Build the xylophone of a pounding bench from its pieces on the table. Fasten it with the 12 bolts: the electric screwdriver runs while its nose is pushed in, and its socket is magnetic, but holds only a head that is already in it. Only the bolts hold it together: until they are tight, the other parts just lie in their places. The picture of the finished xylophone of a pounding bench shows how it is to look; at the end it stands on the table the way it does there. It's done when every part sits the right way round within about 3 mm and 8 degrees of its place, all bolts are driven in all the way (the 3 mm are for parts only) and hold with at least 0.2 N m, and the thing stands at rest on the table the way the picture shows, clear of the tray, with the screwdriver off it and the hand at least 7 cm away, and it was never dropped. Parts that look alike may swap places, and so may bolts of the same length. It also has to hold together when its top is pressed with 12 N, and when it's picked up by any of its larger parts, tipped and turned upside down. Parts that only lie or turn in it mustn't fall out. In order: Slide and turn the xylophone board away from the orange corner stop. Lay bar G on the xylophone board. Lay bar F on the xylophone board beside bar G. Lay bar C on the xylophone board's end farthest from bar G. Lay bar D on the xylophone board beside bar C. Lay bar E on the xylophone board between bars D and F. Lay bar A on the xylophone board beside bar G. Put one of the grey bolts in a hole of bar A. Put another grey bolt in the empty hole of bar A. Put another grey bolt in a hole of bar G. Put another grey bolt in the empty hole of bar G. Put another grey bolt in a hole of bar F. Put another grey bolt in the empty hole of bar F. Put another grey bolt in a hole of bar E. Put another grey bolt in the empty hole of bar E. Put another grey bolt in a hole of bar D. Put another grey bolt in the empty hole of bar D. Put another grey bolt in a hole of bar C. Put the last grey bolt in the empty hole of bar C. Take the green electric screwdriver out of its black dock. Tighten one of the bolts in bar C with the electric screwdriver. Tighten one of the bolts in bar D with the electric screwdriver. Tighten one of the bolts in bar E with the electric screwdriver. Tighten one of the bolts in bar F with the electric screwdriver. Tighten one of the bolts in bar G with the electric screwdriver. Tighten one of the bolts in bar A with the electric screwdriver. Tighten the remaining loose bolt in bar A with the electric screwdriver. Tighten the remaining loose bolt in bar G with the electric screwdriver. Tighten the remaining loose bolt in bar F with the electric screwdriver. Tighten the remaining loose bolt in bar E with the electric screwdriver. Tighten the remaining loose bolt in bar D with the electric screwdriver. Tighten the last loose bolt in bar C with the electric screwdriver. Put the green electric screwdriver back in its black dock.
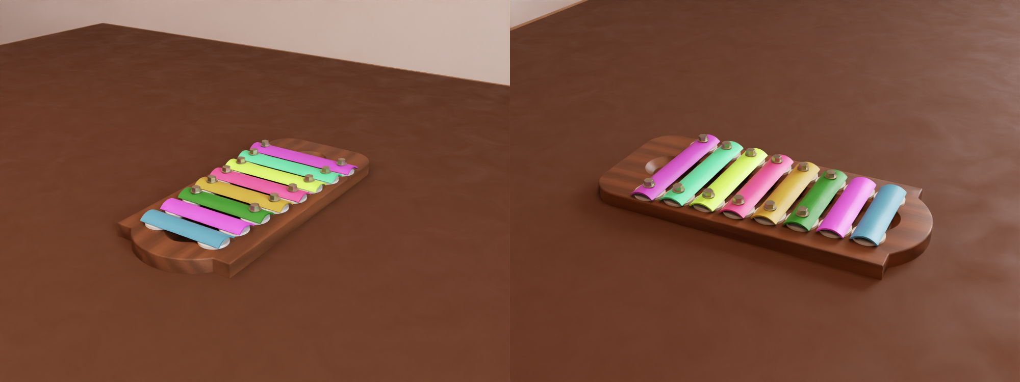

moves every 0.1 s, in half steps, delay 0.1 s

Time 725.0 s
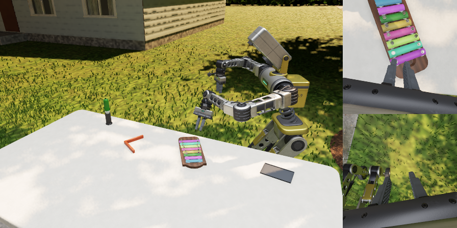C526 R590677710499600500475500597040e649631751 L537690582468585459413490548016e588641541

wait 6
B500500499
R504500504 L498500506 B500500492
R513500511500504500500 L495500518500504500500 B501500479
R526500522500508500500 L491498539500508500500 B501500464
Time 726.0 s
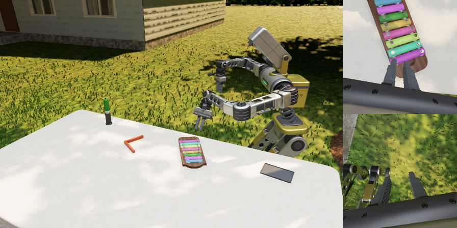C526 R593677712499600500477500597040e654631752 L536691585467586460414491550016e585641545

R535500529500512500500 L489498553500510500500 B501500451
R538500528500512500500 L492500553500512500500 B502500442
R534500523500510500500 L496500547500510500500 B502500435
R528500517500508500500 L498500539500508500500 B502500430
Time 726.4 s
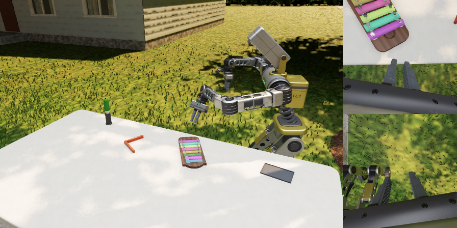C526 R615677728499600500500500600040e687630753 L531690618459586469428491569016e571641570

R523500510 L502500531501506502500 B502500428
R515500506500502500500 L501500516501504502500 B502500429
R503500501 B502500433
R492500497 L498500490500498500500 B502500441
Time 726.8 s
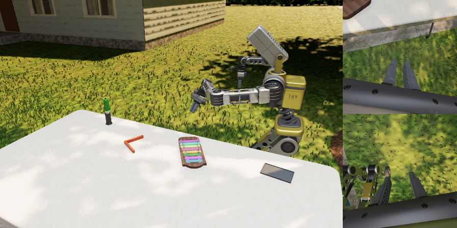C526 R643677739499600501525500597040e718630745 L534691654452585480448490585016e562641596

R482500496499496498500 L495500478500496500500 B501500451
R472500495499492498500 L490500467500494500500 B501500462
R464500494500490500500 L485500457500490500500 B501500475
R455500494500490500500 L484500451500488500500
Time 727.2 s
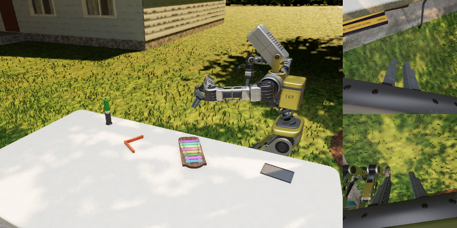C526 R654677742499600500535500594040e726630742 L537690668450585485457491590016e558641605

R450500491500490500500 L483502444500488500500 B505500504
R450500488500488500500 L483500444500488500500 B513500515
R453502491500488500500 L484502448499490498500 B524500525
R457502493500490500500 L488502453499490498500 B534501535
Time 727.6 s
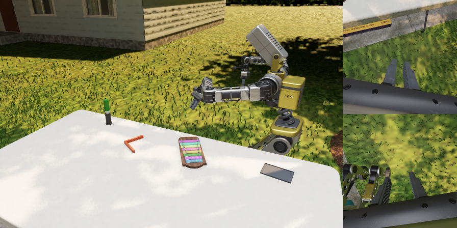C526 R638677741499600500525500597040e705632751 L530690656452585480447490584016e552641593

R461500491500490500500 L491502456500490500500 B542502545
R463500489502490499500 L493502460500490500500 B549502553
R469500489502492499500 L496502463500492500500 B556503559
R476500492500494500500 L499502470500494500500 B561503564
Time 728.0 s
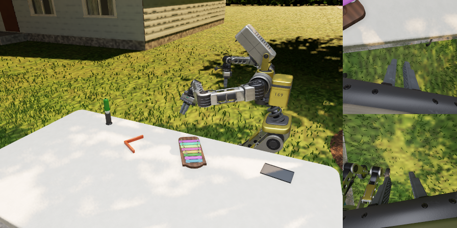C526 R597677742499600500503500600040e657632766 L510690635457585470430490571016e541641578

R479500492500496500500 L500500474500494500500 B564504569
R484500491501496502500 L503500480499494498500 B566505571
R489500491500496500500 L502500485 B567505571
R495500495500498500500 B565504569
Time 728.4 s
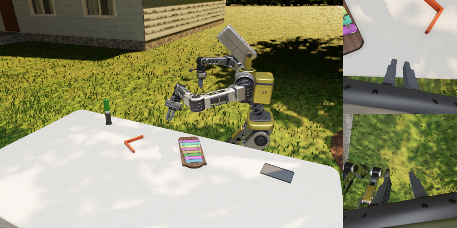C526 R544677735499600500478500598040e597633773 L486690609467585460415491551016e529640562

R502500502 L500500502 B562504566
R507498505500502502500 L499498508500502502500 B557503561
R509500507500504500500 L495500510 B551503555
R514500511500504500500 L493500518500504500500 B544502548
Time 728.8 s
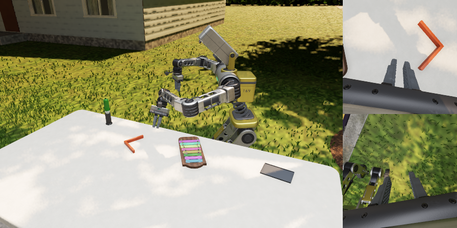C526 R501677721499600500460500592040e549633769 L469691587475585455406490534016e520641550

R518498516500506500500 L490498522500506500500 B536501539
R519498521500508500500 L487498529500508500500 B527501529
R522500526500508500500 L484498535500508500500 B517500518
R524500528500508502500 L481498536500508500500 B507500508
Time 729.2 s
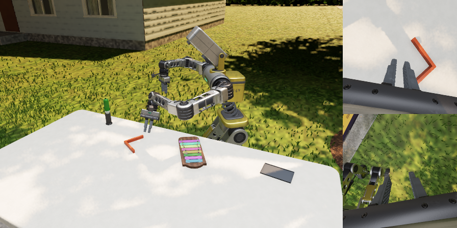C526 R482677714500600500454500589040e530632767 L458691578478586453404491528016e513641547

R521498528500508502500 L482498534500508502500 B501500506
R512498517 L492498519500506502500 B501500513
R496500496500500500500 L503502494500500500500 B503500524
R484502480500494498500 L511502475500494500500 B504500535
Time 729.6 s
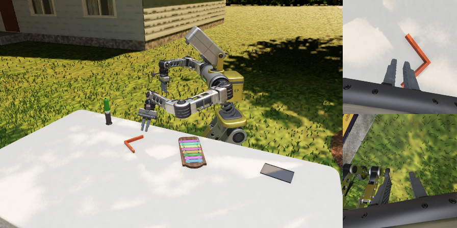C526 R482677715499600500455500589040e528632766 L456690579477585453405490529016e515640547

R482500471500492498500 L519502466500492500500 B505500544
R483500469500492500500 L522500465500492500500 B506500552
R484500470500492502500 L523500468500492500500 B507500560
R488500472500492500500 L523500473500492500500 B508500567
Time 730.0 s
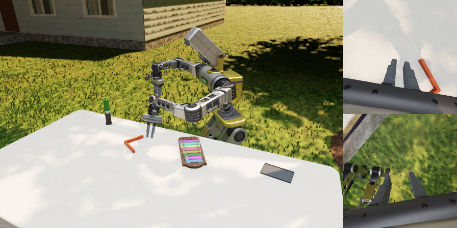C526 R468677693499600500438500579040e501633752 L470690555487585449401490509016e533640533

R491498476500494500500 L522500475501494498500 B508501571
R493500478500494500500 L518500481501496498500 B508501575
R497500481 L514500487500496500500 B509501577
R499500488500498500500 L513500493500496500500 B509500578
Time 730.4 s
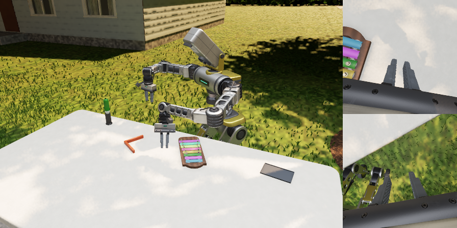C526 R456677660500600499419500559040e472633725 L495690528501585448402491483016e561640522

R499500495 L507500495 B508500578
L503500499 B508501576
R500498503 L499500502 B508501573
R499500507 L492500503500502500500 B508501568
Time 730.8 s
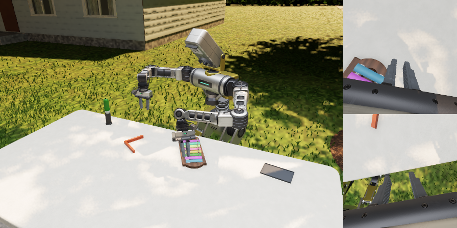C526 R452677629500600499407500538040e453633697 L523690510514586450409491459016e588640520

R497500514499504501500 L483500506500504500500 B507500562
R497500520 L477498508500504500500 B506500555
R494500524500506500500 L472498508500506500500 B505500547
R495500527500508500500 L469500506500506500500 B504500538
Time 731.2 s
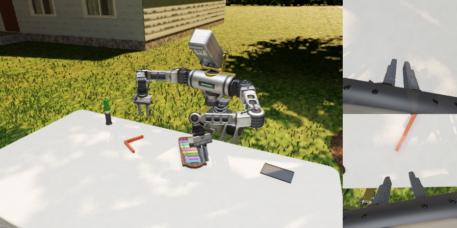C526 R454677608499600499403500522040e444633678 L542690502521586453417491445016e603640523

R493500530500508500500 L465500506499508498500 B503500528
R491500533500508500500 L460500509500508500500 B502500517
R490500535500508500500 L458500509500508500500 B501500507
R491500534500508500500 L459500507498508501500
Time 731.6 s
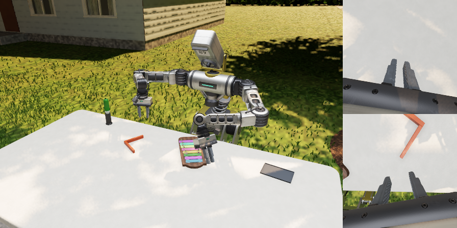C526 R454677605499600499402499521040e443632677 L543691500522586453418491444016e602640524

R492500529500506500500 L467500507498508501500
R496500517500504500500 L482500505
R499500506 L492500503500502500500
R499500503
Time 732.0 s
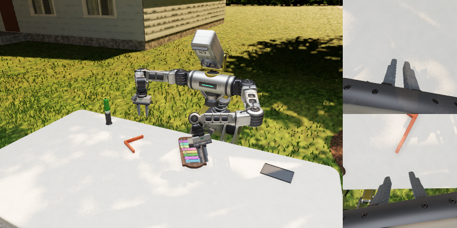C526 R452677610499600499403500525040e445632682 L537690501520585452415490448016e598640525

L497500499
hold
hold
hold
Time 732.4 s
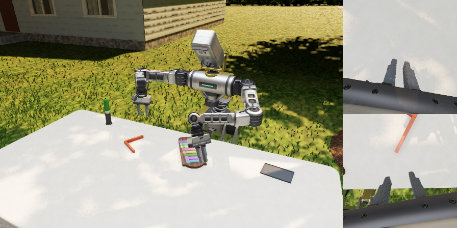C526 R452677610499600499403500525040e445632682 L537690501520585452415490448016e598640525

L500500500
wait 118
R497500499
R486498500500502500500
R464496500500506500500
R421492496500512500500
R385486496500516500522
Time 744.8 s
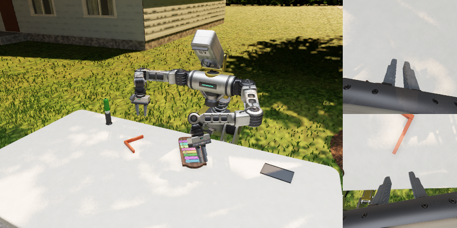C526 R446677610499600499404500528040e445632682 L537690501520585452415490448016e598640525

R369480499500518500500
R366474503500522500500
R377474508500522500500
R387476514501522502500
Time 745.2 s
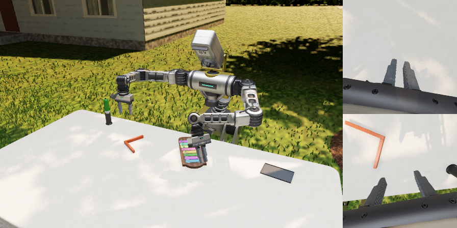C526 R418672610500600499410501543062e443632675 L537690501520585452415490448016e598640525

R396476520499522503500
R403476523499524503500
R413478528501524502500
R424480530501522502500
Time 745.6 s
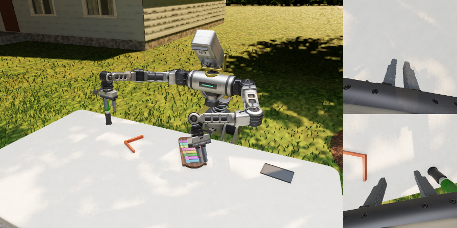C526 R396667615500600499418501558062e441630667 L537690501520585452415490448016e598640525

R437480536501522502500
R450478540501522502500
R458474546501522502500
R467474552501522502500
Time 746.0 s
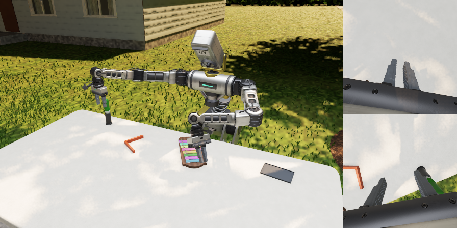C526 R382661625500600500431500572062e441626661 L537690501520585452415490448016e598640525

R480478558501524502500
R493480562501524502500
R503480567501522502500
R512482571500522500500
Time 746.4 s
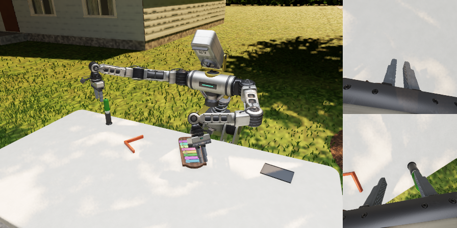C526 R380657636499600500443499582062e442625668 L537690501520585452415490448016e598640525

R522482571500520500500
R525482565500516500500
R518486543500512500500
R509492521
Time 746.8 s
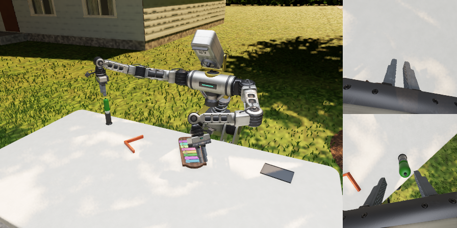C526 R384653651499600500455499589062e444626681 L537690502520585452415490448016e598640525

R504498507
hold
R500500500
hold
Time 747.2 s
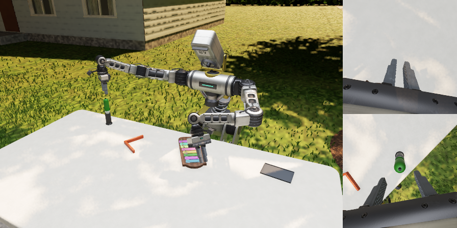C526 R385653653499600500456499590062e445626682 L537690501520585452415490448016e598640525

hold
hold
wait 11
R498510501500502500500
R498528501
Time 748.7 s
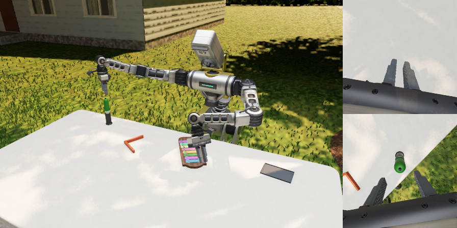C526 R385653652499600500456499590062e445626682 L537690501520585452415490448016e598640525

R498540501
R497536499
R496536498499500498500
R498546501
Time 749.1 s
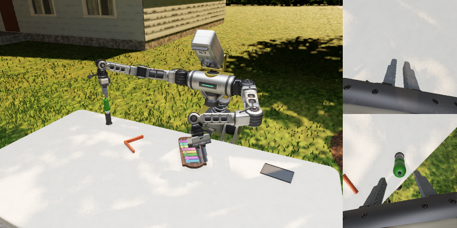C526 R384661652499600500457499590062e445628684 L537690501520585452415490448016e598640525

R500554500
R501552497
R499548498
R497544499
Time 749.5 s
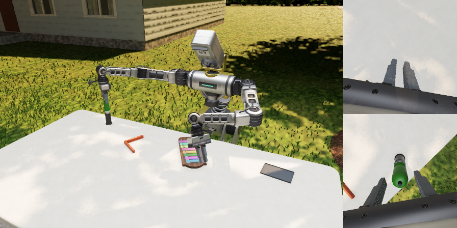C526 R384672652500600500457500590062e446631686 L537690501520585452415490448016e598640525

R498538501
R498530501
R498518501
R500508500
